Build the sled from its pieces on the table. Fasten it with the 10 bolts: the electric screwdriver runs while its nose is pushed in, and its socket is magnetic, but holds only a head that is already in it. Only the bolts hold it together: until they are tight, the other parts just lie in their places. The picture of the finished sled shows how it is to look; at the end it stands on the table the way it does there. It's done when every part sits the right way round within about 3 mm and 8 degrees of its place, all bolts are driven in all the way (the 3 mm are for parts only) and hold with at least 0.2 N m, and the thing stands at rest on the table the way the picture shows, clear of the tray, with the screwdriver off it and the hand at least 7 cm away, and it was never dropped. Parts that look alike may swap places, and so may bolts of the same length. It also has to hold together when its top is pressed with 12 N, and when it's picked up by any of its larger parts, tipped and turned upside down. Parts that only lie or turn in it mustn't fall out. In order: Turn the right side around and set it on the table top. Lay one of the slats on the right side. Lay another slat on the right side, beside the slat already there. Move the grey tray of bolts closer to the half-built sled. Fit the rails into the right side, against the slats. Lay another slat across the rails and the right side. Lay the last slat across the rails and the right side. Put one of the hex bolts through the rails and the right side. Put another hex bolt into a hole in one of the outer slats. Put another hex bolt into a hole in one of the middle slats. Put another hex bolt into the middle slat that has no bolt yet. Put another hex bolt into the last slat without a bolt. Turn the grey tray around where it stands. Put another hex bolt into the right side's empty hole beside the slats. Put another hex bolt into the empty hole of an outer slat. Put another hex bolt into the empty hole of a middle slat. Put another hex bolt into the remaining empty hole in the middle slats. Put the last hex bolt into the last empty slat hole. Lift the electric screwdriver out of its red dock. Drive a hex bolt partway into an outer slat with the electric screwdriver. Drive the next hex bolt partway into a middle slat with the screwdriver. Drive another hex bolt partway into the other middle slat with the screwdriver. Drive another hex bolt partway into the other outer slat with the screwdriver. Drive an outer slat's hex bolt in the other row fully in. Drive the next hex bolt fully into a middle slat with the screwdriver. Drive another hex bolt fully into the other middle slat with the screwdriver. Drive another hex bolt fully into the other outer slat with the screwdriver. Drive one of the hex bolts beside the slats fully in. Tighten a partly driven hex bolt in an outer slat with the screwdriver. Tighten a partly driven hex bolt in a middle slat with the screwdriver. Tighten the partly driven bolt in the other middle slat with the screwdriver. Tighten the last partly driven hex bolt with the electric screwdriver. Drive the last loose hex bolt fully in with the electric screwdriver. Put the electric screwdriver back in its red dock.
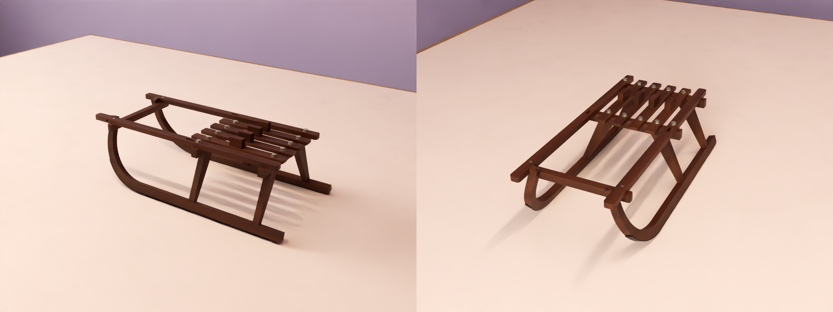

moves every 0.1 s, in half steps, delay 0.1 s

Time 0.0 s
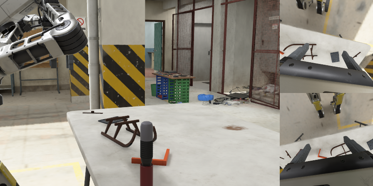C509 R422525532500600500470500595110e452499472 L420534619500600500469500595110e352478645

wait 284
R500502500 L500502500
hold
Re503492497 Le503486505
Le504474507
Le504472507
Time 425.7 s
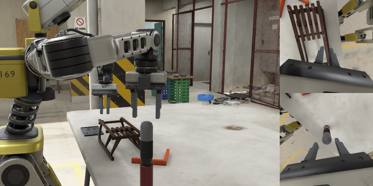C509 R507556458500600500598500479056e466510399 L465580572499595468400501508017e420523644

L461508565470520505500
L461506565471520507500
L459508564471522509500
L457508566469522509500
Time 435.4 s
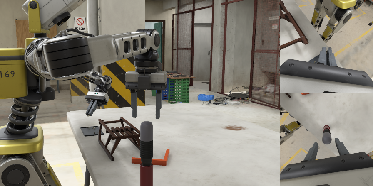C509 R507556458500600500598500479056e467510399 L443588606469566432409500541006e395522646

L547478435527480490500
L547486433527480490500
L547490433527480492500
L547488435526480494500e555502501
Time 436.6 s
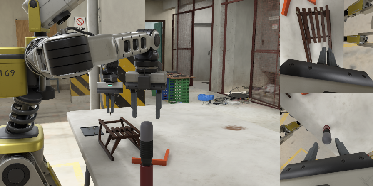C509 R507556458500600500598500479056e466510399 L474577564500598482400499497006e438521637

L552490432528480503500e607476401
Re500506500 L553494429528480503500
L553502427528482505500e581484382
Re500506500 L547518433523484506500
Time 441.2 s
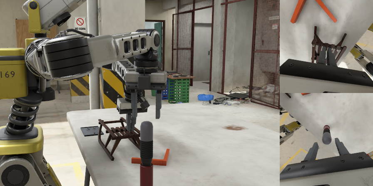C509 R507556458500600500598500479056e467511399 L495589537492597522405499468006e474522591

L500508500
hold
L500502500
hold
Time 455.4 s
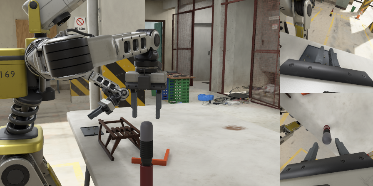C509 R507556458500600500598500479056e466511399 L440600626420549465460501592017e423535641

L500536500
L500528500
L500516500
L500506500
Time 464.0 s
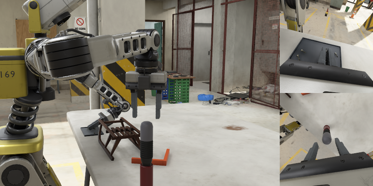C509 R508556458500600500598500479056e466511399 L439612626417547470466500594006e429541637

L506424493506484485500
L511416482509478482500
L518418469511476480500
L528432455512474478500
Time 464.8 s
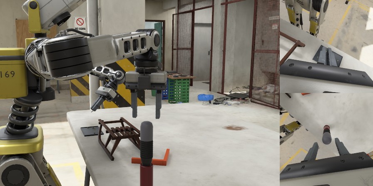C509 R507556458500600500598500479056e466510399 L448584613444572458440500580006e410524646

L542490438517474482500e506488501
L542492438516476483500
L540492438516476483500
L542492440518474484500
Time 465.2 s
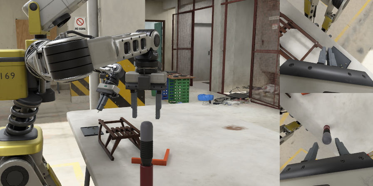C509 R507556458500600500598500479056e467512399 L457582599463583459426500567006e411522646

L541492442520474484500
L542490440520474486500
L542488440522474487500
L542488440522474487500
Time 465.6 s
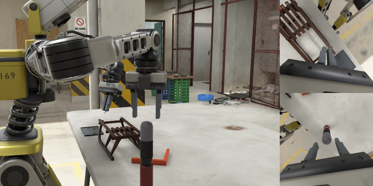C509 R508556458500600500598500479056e467511399 L466580586480592467414500551006e418522645

L541488442521474489500
L541490442523474491500
L542490440525474492500
L544492439525474492500
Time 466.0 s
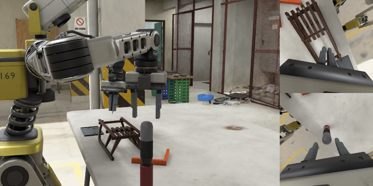C509 R507556458500600500598500479056e467511399 L475577573493598482406499534006e435520639

L544494437524474494500
L545494435524474496500
L547492433524474496500
L548496431523476498500
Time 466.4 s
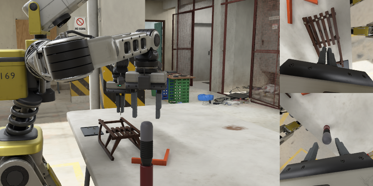C509 R507556458500600500598500479056e467511399 L485576559499600500401499514006e456517624

L551504428525476498500
L547518433523478499500
L541532442521480499500
L528544464516484500500
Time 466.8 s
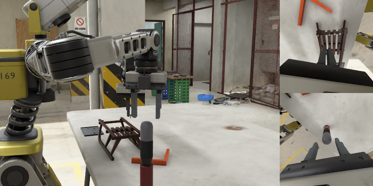C509 R508556458500600500598500479056e467511399 L496577543498598519400499496006e471516600

L513548481510488500500
L504542493504494499500
L500530500
L500514502
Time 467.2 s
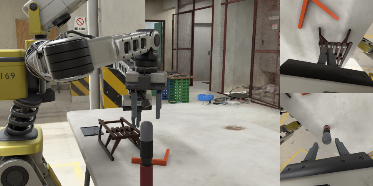C509 R508556458500600500598500479056e467511399 L500586538496596528401499486006e474520588

hold
L500502500
hold
hold
hold
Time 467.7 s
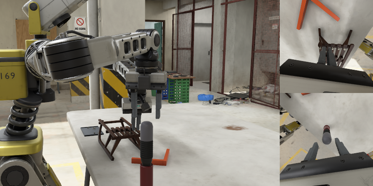C509 R507556458500600500598500479056e467511399 L500588538496596527401500486006e474521588

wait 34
L500502500
L500506500
L500506500
L500506498
hold
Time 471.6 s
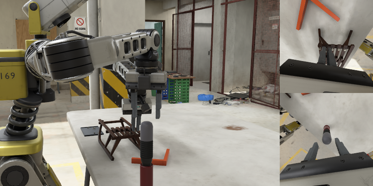C509 R507556458500600500598500479056e467511399 L500589538496596527401500486006e474522588

L500504500
L501504502
L502504500
L500504500
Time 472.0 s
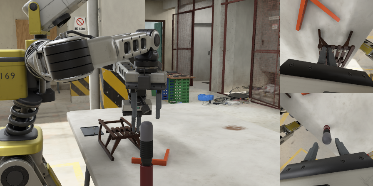C509 R507556458500600500598500479056e467511399 L500590538496596527401500486006e474522588

L498504500502500500500
L500504500504500499500
L500504500506500499500
hold
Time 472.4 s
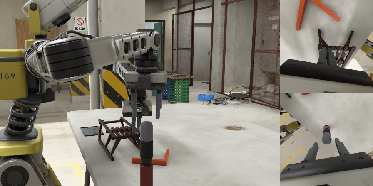C509 R507556458500600500598500479056e467511399 L500591538496595530401500486006e474523587

L500504500504500501500
L500504500
hold
L500502500
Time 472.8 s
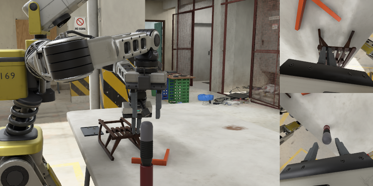C509 R507556458500600500598500479056e467511399 L500592538496595532401500486006e475523585

hold
L500502500
hold
hold
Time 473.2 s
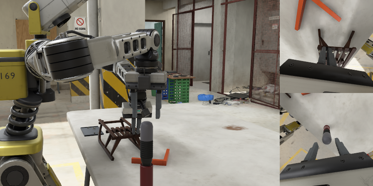C509 R507556458500600500598500479056e467511399 L500592538496595532401500486006e475523585

hold
hold
hold
hold
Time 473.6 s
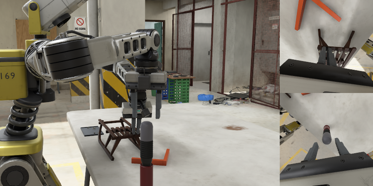C509 R507556458500600500598500479056e467511399 L500592538496595532401500486006e475523585

hold
hold
hold
hold
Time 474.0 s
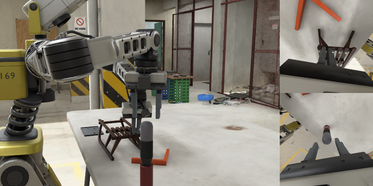C509 R507556458500600500598500479056e467511399 L500592538496595532401500486006e475523585

hold
hold
hold
hold
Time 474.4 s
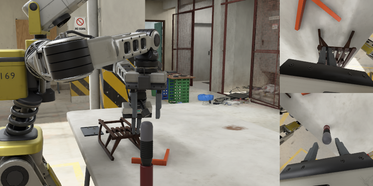C509 R507556458500600500598500479056e467511399 L500592538496595532401500486006e475523585

hold
hold
hold
hold
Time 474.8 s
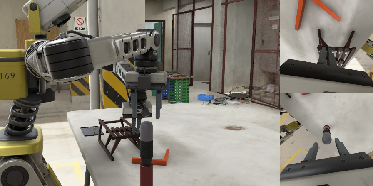C509 R507556458500600500598500479056e467511399 L500592538496595532401500486006e475523585

hold
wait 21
L500502500492502498500
L498502501486502497500
L500502502488500497500
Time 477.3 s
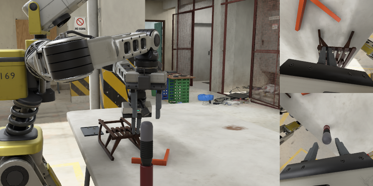C509 R507556458500600500598500479056e467511399 L500592538497596528401501487006e474523586

hold
L500502500
hold
hold
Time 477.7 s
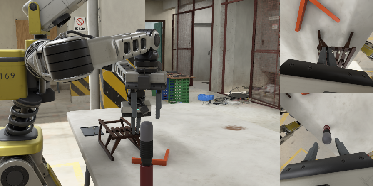C509 R507556458500600500598500479056e467511399 L500592538498597525401501487006e474523589

hold
hold
hold
hold
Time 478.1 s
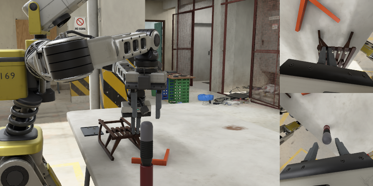C509 R507556458500600500598500479056e467511399 L500592538498597525401501487006e474523589

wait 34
L502502500501500502500
L502502500503498505500
hold
L502502500
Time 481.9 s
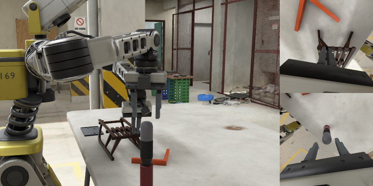C509 R507556458500600500598500479056e467511399 L500592538495596526401499486006e474523588

hold
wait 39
L502502500500500502500
L502502500499500504500
hold
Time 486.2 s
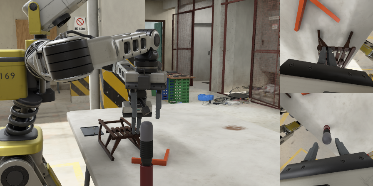C509 R507556458500600500598500479056e467511399 L500592538495596526401498486006e474524588

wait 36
L502500500
hold
L502500500500498500505
hold
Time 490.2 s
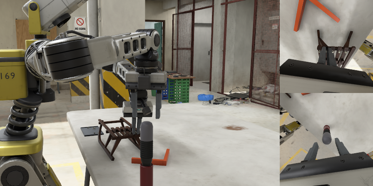C509 R507556458500600500598500479056e467511399 L500592538493596526401497486006e474524588

hold
hold
hold
hold
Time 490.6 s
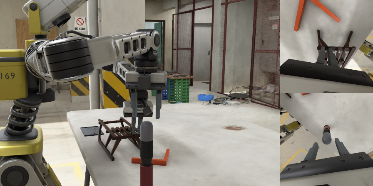C509 R507556458500600500598500479056e467511399 L500592538493596526401497485011e474524588

hold
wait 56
L500492500
L500474500
L496456507498500500500
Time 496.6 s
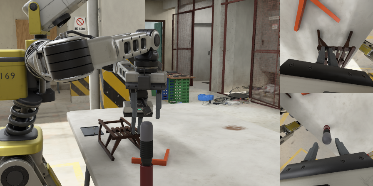C509 R508556458500600500598500479056e467511399 L500592538493596526401497485011e474523588

L487442519
L473444541496498499506
L457466566494496499500
L447490582494496499519
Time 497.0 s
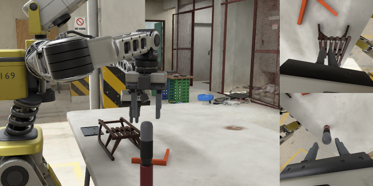C509 R508556458500600500598500479056e467511399 L497580543494597524401498485015e473517595

L442506585494496499500
L442514585494496501518
L442518585494494501500
L444518585494494499518
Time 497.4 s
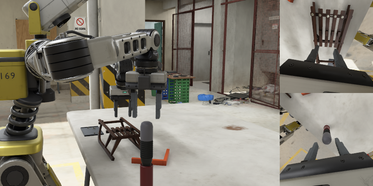C509 R507556458500600500598500479056e467511399 L485580561495598519402498482052e461517617

L444518583492494498500
L444520583492496498518
L444520583492496498500
L444518583494494499500
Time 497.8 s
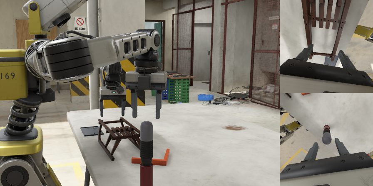C509 R507556458500600500598500479056e467511399 L471585582496599512403499478088e435519639

L444518585494494499500
L444518585492496498522
L444518585492496498500
L444520585494496499500
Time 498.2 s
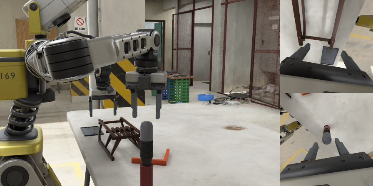C509 R508556458500600500598500479056e467511399 L460589598498600507403500474110e413520646

L444526583494496499500
L448534576494494499500
L457546564496496499500
L470552546498498500500
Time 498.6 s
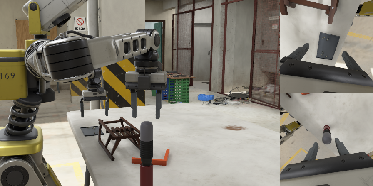C509 R507556458500600500598500479056e467511399 L448594616499600502404500471110e386518646

L485552527498498500500
L495544511
L498534501
L500522498
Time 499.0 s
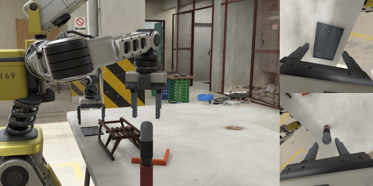C509 R507556458500600500598500479056e467511399 L444605623500600500405499470110e383519645

L500510498
hold
hold
hold
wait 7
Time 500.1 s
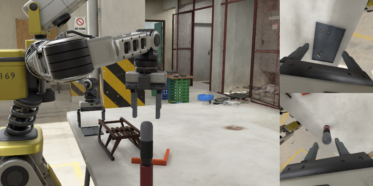C509 R507556458500600500598500479056e467511399 L444608623500600500405500470110e384519645

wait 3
L500506500
L500518502
L500524502
L502524500
L500520500
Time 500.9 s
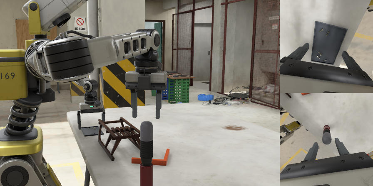C509 R507556458500600500598500479056e467511399 L444612623500600500405500470110e386520645

L500516500
L500510500
L500504500
hold
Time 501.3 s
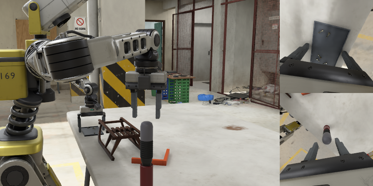C509 R507556458500600500598500479056e467511399 L444615623500600500405500470110e388521646

L500500500500498498470
hold
L502500500498500500500
hold
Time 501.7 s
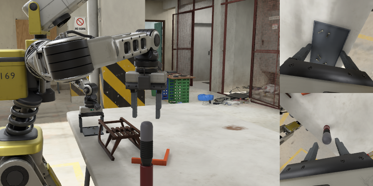C509 R507556458500600500598500479056e467511399 L444615623500600500405500469095e387521646

L500500500500500500500
hold
hold
hold
hold
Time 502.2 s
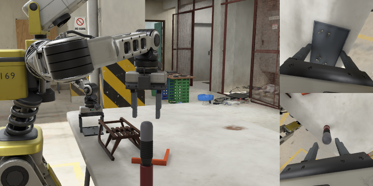C509 R507556458500600500598500479056e467511399 L444615623500600500405500469096e387521646

hold
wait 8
Le494508499
Re500500500 L502500500
Le494508499
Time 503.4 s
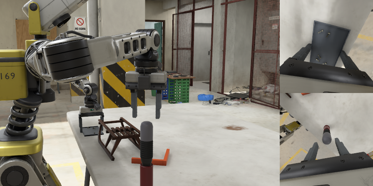C509 R507556458500600500598500479056e467512399 L444615623500600500405500469096e387522646

Re500496500
Le493508496
Re498494500
Le491510496
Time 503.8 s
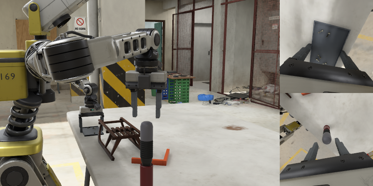C509 R507557458500600500598500479056e467512399 L444615623500600500405500469096e386522645

Re500492500
Le491510496
Re498492500
Le489512495
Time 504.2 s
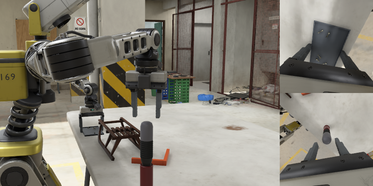C509 R507557458500600500598500479056e467512399 L444615623500600500405500469096e386524645

Re500494500
Le489512495
Re500492500
Le489514493
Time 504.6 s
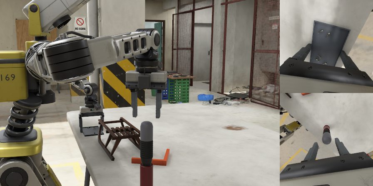C509 R508556458500600500598500479056e467512399 L444615623500600500405500469096e385525645

Le485516492
Le483522492
Le485518494
Le485520492
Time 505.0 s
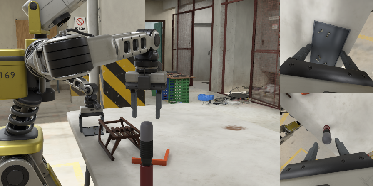C509 R508556458500600500598500479056e466510399 L444615623500600500405500469096e382529643

Re502506500 L500496500500498500500e487516493
L500488500500494500500
L500482500500484500500
L502482499500474500500
